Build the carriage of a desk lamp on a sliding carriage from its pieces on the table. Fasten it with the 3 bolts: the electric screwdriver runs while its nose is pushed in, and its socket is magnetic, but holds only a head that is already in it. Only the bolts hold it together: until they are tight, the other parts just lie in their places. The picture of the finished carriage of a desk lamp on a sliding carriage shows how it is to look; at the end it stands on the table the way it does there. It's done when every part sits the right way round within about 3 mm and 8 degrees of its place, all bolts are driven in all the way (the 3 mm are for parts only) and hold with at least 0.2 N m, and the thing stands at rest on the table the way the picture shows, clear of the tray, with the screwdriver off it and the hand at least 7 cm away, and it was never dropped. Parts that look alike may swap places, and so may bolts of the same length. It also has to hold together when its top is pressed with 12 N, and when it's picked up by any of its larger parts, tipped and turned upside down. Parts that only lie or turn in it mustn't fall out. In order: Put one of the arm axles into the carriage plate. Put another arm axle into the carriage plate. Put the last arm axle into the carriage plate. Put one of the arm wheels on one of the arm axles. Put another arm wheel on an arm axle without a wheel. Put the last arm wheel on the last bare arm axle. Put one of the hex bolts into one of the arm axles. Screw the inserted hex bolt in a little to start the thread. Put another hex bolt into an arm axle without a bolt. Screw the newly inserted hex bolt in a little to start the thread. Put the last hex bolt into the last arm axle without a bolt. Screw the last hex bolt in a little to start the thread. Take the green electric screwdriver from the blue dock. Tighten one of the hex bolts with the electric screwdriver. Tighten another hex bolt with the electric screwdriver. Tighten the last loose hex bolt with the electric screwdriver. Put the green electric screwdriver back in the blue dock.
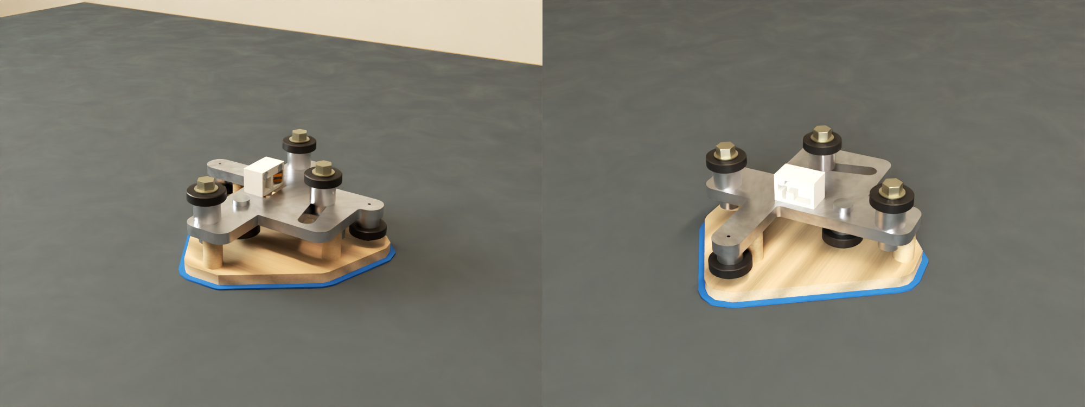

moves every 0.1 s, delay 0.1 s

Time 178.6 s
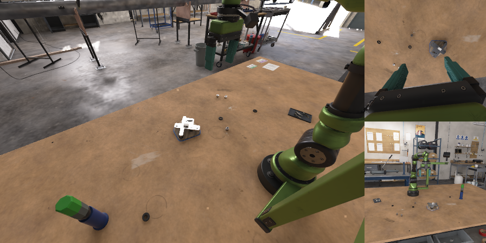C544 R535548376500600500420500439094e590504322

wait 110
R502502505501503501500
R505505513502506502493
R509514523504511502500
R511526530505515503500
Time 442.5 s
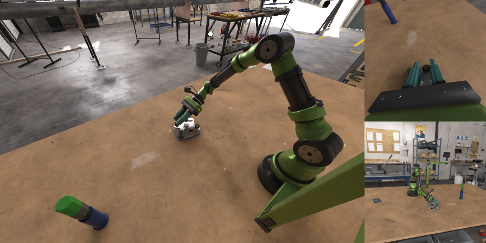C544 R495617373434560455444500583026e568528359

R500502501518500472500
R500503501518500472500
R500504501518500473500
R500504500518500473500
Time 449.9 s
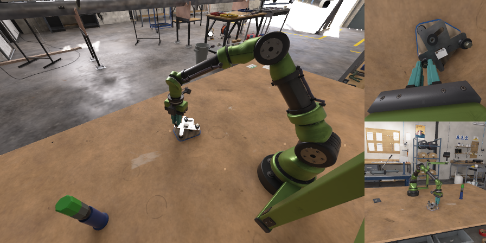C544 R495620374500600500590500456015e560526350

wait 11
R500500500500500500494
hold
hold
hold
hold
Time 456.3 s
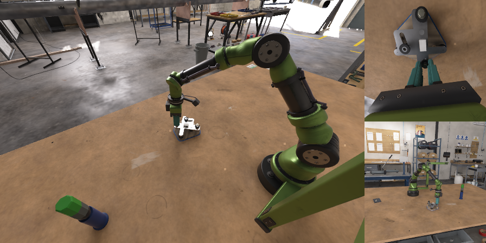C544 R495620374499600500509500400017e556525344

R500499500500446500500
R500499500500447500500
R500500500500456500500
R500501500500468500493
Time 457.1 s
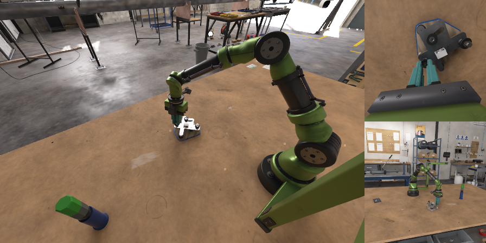C544 R495620374499600499589500455013e560526350

R500500500500500500495
R500500500501501500500
R500500500501510500500
R500501501500521500500
R500501501500535500500
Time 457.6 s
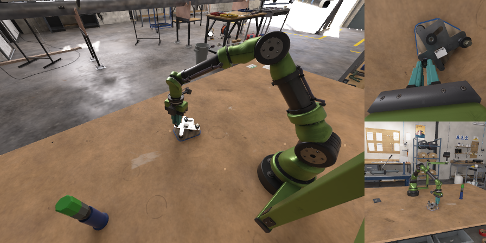C544 R495620374499600500587500450013e560526350

R500502500500546500500
R500502500500551500500
R500502500500553499500
R500502500500554499500
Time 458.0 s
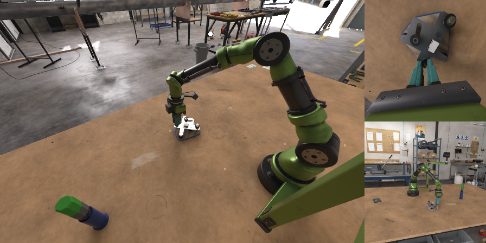C544 R495620374499600500541500409013e558525346

R501502500500554500500
R501502500500553500500
R501502500500553499500
R501502499500554499500
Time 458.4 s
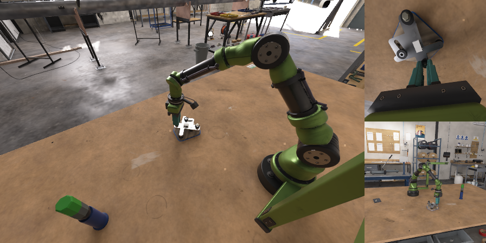C544 R495620374499600500464499407013e555524342

R501502499500554499500
R501502499500554500500
R501502499500554500500
R501502499500553500500
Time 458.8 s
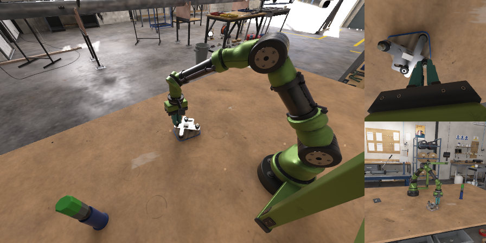C544 R495620374499600500408500461013e552524337

R500502499499553499500
R500502499499554499500
R500502499500554500500
R500502499500554500500
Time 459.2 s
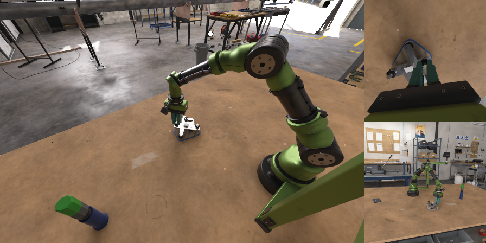C544 R495620374500600500404500529013e549525333

R500502499500553500500
R500502499500546500500
R499502499500537500500
R499502500500525500500
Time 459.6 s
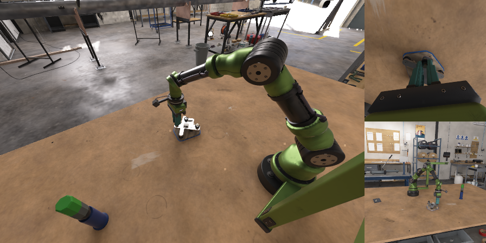C544 R495620374500600500460500592013e546526328

R499502502500513500500
R499502503500505501500
hold
hold
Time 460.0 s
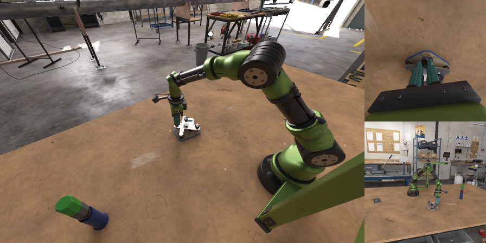C544 R495620374500600499484501599013e545527327

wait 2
R499502502
R499502500
R500502498
R500502497
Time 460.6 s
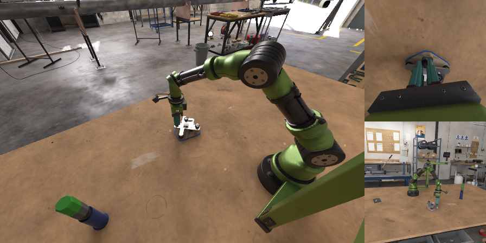C544 R495620374500600499484501599013e545527326

R500502496
hold
hold
hold
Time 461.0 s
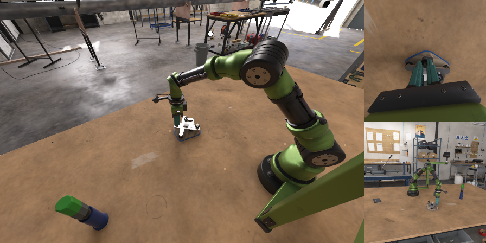C544 R495620374499600501484499599013e546527326

hold
hold
R500501498
R499501500499499499515
R499501500499499499511
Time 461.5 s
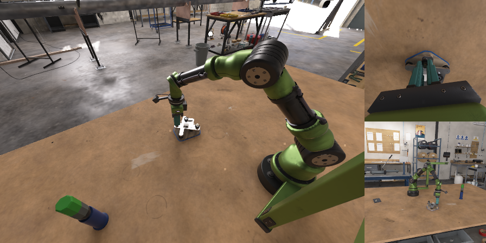C544 R495620374499600500484499599013e545527326

hold
hold
hold
hold
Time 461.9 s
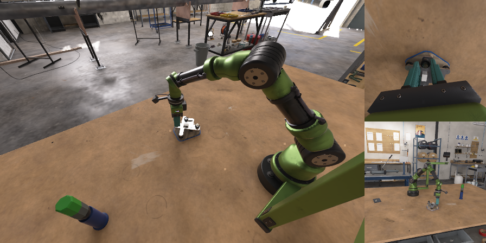C544 R495620374500600500484500599028e545527326

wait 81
R501499500
R504492502500501500500
R508483506500502500495
R520482515500504500500
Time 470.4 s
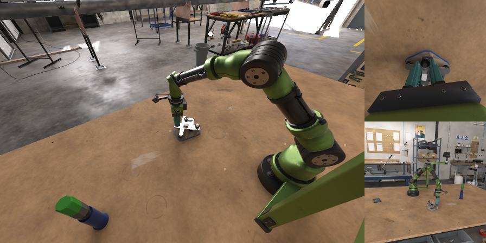C544 R496619374500600500484500599024e546527326

R534487524500507500500
R542495530500508500505
R544500532500509500500
R545502532500509500500
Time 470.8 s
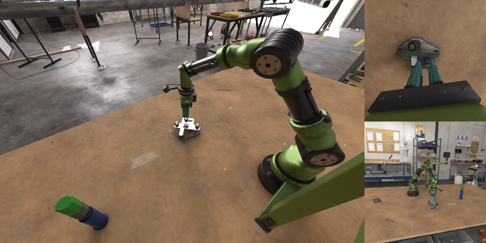C544 R508613384500600500493500600019e552522329

R545502532500509500500
R545502531500508500500
R545502531500508499500
R545502531500509499500
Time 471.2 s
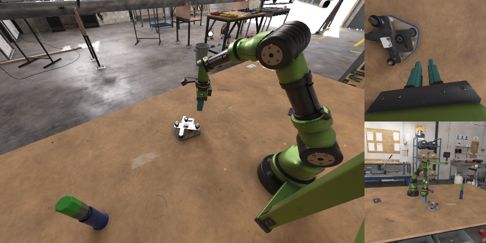C544 R527614398499600500506501600019e557520336

R546503529500509500500
R547503527500509500500
R549502525501509500500
R549501523501509500500
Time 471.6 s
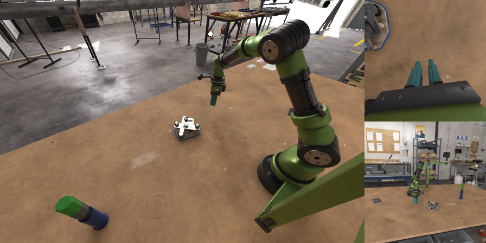C544 R547615410500600499519501598019e562521344

R550501521500509500500
R551501518500509499500
R552502515500509499500
R553502512500509500500
